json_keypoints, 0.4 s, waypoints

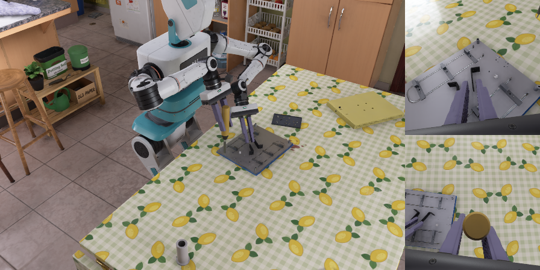R 407 -152 252, 40 -7 -91, -17 -99 0, 31. L 416 50 51, 53 -46 -71, -65 -76 0, 16. Base. Camera 1045 -1211 1153, -46 65 -61, 82 57 -2
{"right": {"points": [359.0, -143.4, 361.7, 411.1, -126.6, 251.9, 402.3, -177.1, 251.9]}, "left": {"points": [351.5, 105.1, 136.6, 403.8, 36.4, 51.3, 427.2, 63.7, 51.2]}, "base": [0.0, 0.0, 0.000]}

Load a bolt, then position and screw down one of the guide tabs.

{"right": {"points": [358.6, -143.3, 362.7, 408.2, -141.7, 252.9, 404.7, -161.8, 252.9]}, "left": {"points": [360.9, 98.4, 124.6, 413.2, 29.8, 39.3, 436.7, 57.1, 39.2]}, "base": [-0.1, 0.0, 0.000]}
